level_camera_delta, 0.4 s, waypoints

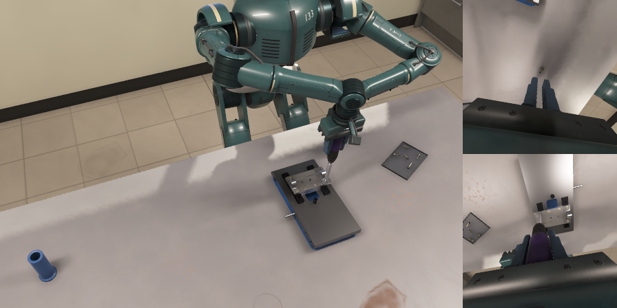R 287 878 799, -2 100 6, -93 0 -36, 35. L 360 1057 989, -1 100 0, -42 -1 91, 11. Base. Camera 1091, 0 75 66, 100 0 0

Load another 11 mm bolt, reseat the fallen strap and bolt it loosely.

R500504500500500500465 L500500500 B500500500
